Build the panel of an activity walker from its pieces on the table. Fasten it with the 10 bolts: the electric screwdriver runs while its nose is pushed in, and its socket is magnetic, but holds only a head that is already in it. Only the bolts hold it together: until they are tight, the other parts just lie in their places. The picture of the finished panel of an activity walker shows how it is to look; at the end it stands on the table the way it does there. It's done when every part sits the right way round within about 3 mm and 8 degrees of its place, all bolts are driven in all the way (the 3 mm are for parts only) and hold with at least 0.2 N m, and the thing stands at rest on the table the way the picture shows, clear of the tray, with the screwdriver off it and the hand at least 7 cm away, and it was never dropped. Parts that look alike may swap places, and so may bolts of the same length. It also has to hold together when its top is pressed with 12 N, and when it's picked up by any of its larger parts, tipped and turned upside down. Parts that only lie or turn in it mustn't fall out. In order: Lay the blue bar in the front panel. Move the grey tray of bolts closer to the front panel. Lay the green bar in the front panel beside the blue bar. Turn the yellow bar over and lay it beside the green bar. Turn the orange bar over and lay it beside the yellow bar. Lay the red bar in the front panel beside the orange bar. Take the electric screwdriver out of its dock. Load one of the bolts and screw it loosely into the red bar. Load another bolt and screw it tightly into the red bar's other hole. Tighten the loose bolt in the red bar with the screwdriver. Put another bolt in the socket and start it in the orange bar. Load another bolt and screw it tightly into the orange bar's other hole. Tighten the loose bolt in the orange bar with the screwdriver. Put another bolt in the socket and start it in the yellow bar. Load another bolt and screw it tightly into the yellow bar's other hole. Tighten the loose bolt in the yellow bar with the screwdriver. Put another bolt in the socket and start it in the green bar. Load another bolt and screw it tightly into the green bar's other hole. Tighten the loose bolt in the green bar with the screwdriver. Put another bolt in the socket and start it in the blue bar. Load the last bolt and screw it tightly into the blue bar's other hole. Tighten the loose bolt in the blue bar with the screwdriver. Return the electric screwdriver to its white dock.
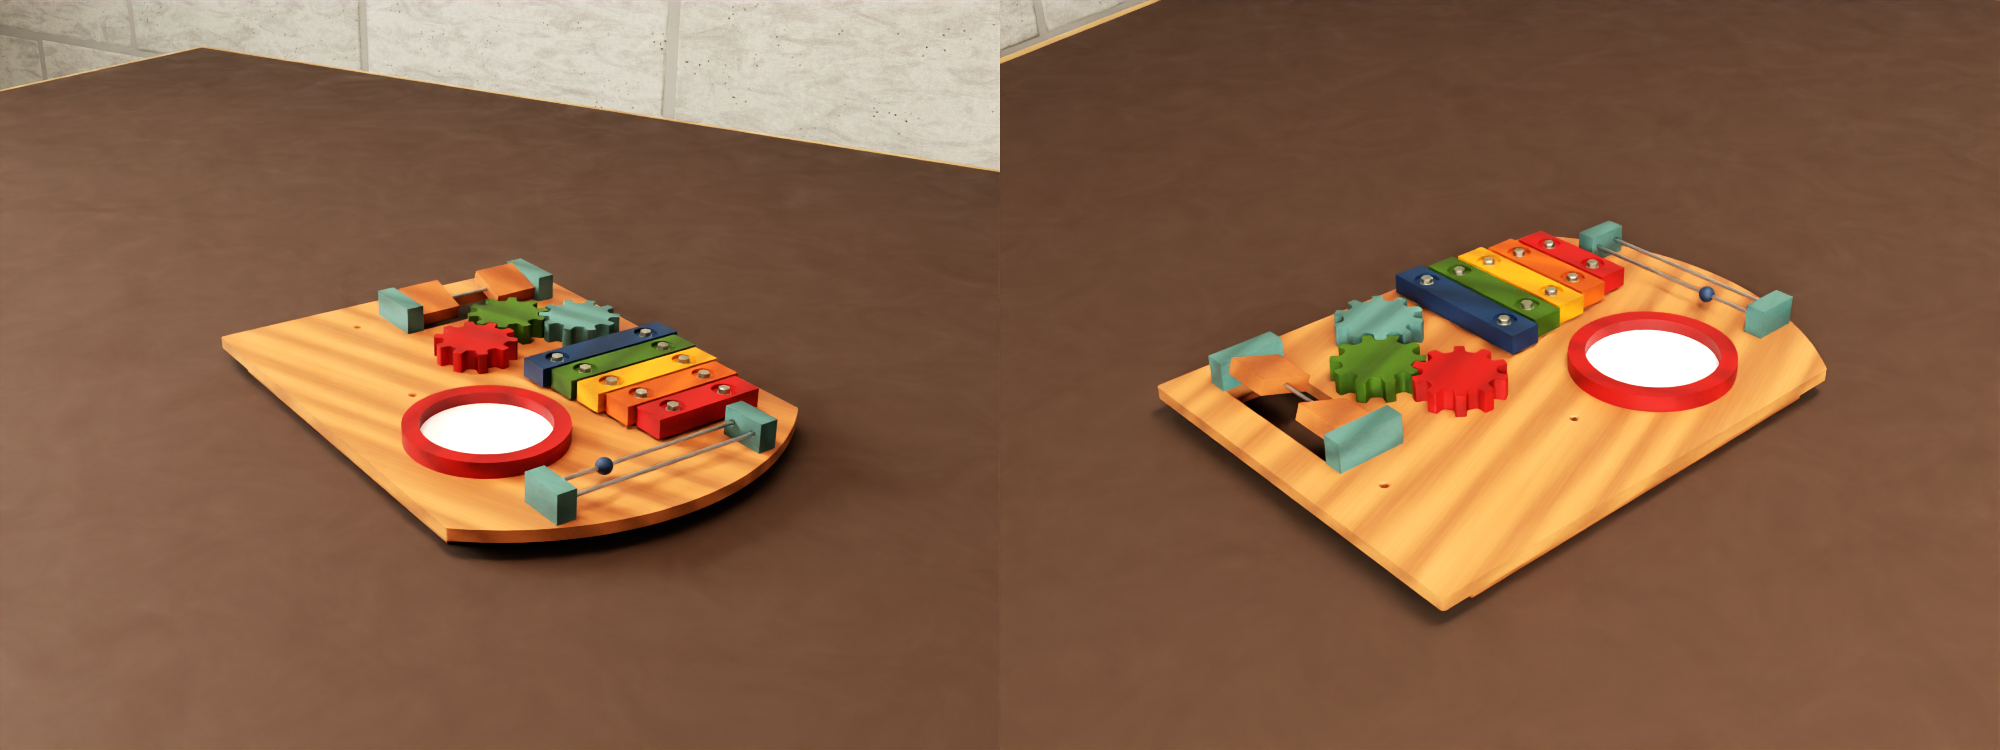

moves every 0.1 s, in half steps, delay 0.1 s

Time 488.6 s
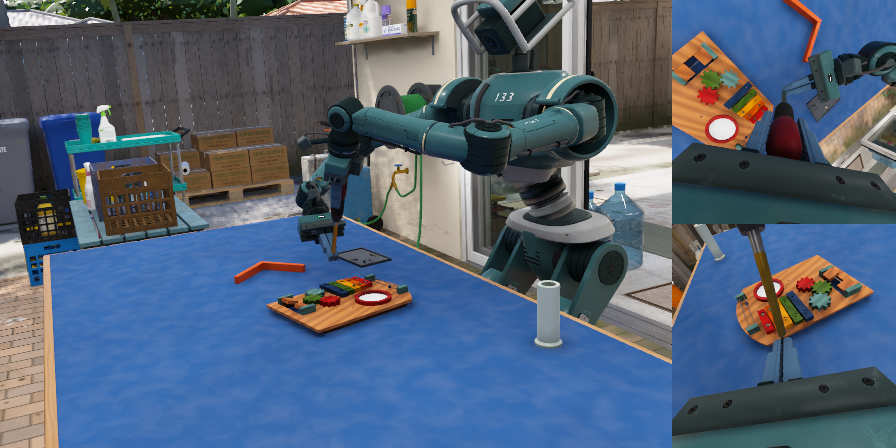C514 R491616639527557422405500468002e513559742 L497578621486590541531465588034e567545561

hold
L502500504499498497500
L500498504501490494500
L500496504504478489500
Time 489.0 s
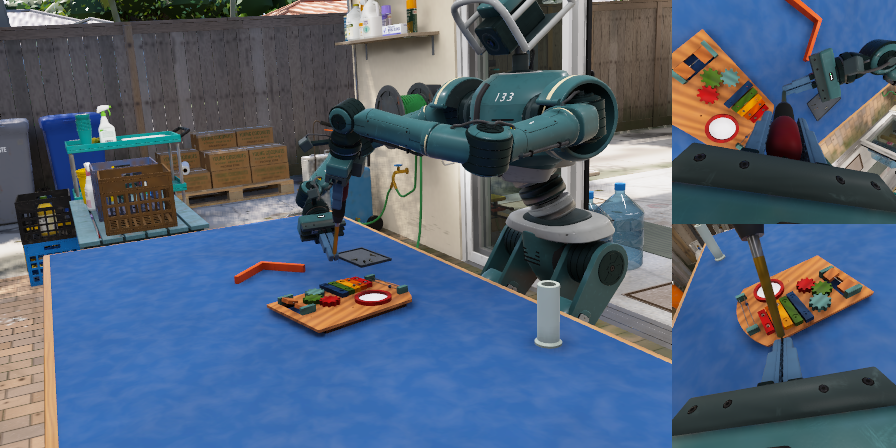C514 R492616638527556422405500468002e512559742 L497579620486590541531464588034e568546560

L499498502508454477500
L499500497512432467500
L499502497515418462500
L501502498514412460500
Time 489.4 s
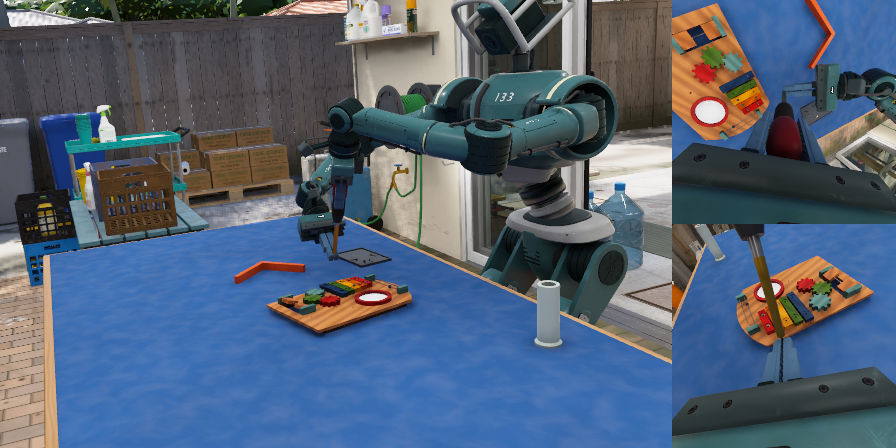C514 R491616638527556422405500468002e513559742 L497578621487590541497458591034e567545561

L502500501514410460500
L501498503514410460500
L500498500514412460500
L498498499513420461500
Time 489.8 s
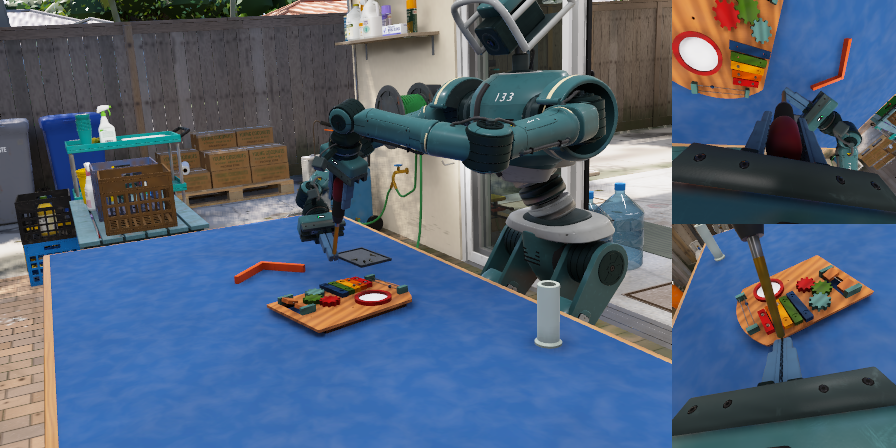C514 R491616638527556422405500468001e513559742 L498579621486590542433460563034e568544560

L500500500508450477500
L500500500
hold
L500498500500500500500
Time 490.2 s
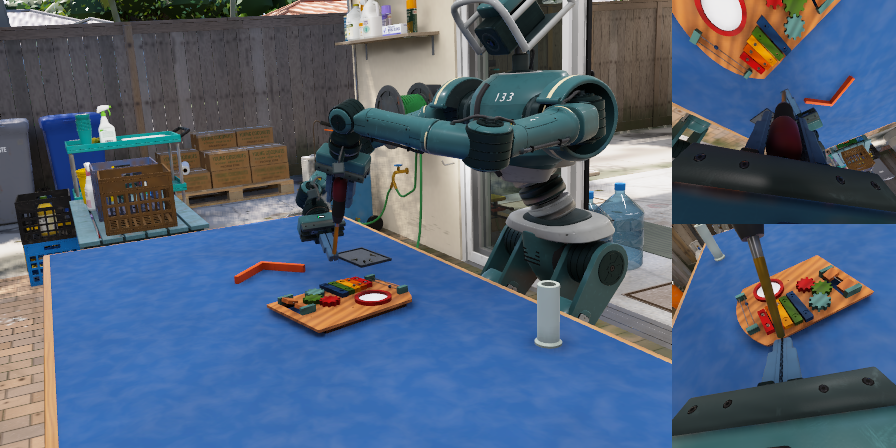C514 R491616638527556422405500468002e513559742 L498579621486590542409472531034e568543560

hold
hold
R500500500
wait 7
L500500500501506503500
L499500502498516508500
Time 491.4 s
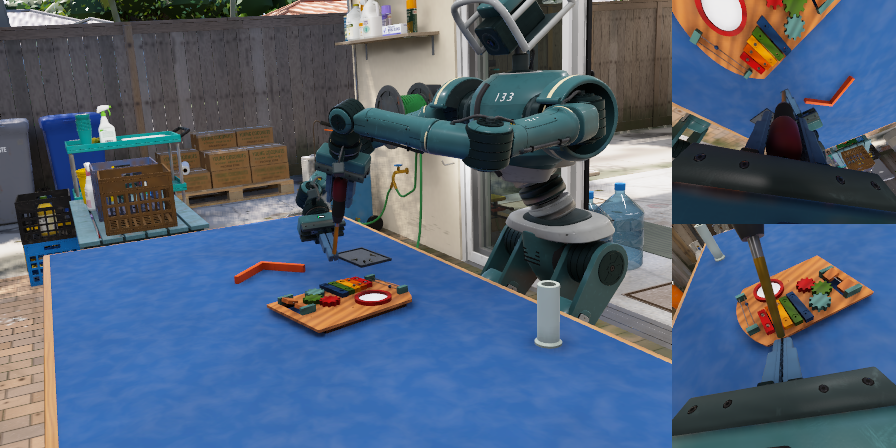C514 R491616638527556422405500468002e513559742 L498579621486590542409472531034e568543560

R500500500500500500514 L499500502498518508500
R501500498500500500511 L499500502
hold
hold
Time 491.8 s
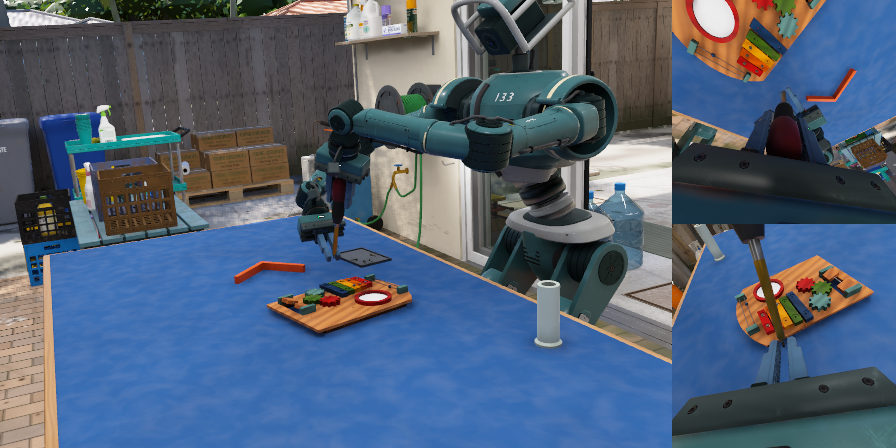C514 R491616638527556422405500468012e512559742 L498579621487590542414469539034e567544560

L500490496497502501500
L503474490495504502500
L501472489482512499500
L498488495465524496500
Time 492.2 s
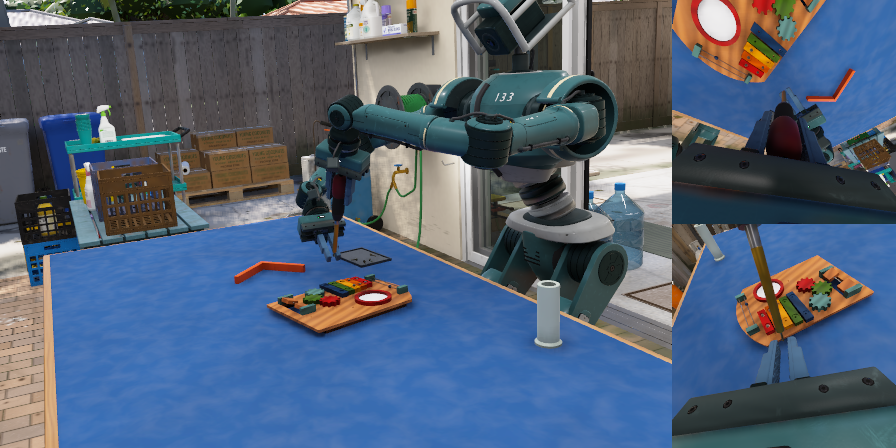C514 R491616638527556422405500468012e512559742 L498576620487591540415470542034e567542560

R499500502 L495506502453534494500
L493514505449536492500
L494522503457532491500
L495532502473520494500
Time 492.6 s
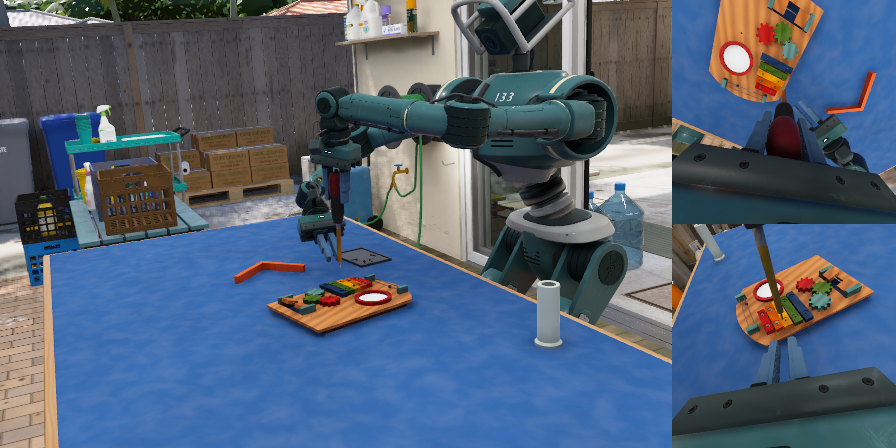C514 R491616638527556422405500468012e513559742 L497577620499600510427492568034e560534572

L498530499488510498500
L500516500
hold
hold
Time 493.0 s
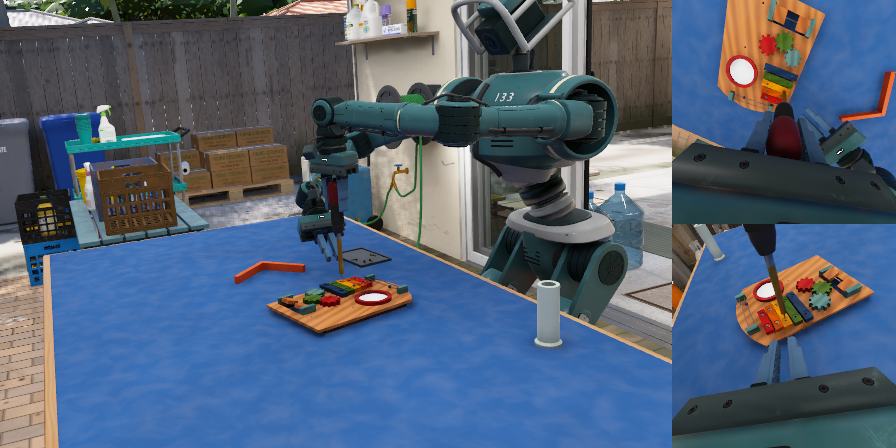C514 R491616638527556422405500468012e512559742 L496582620501600501431500573034e557534577

hold
hold
hold
hold
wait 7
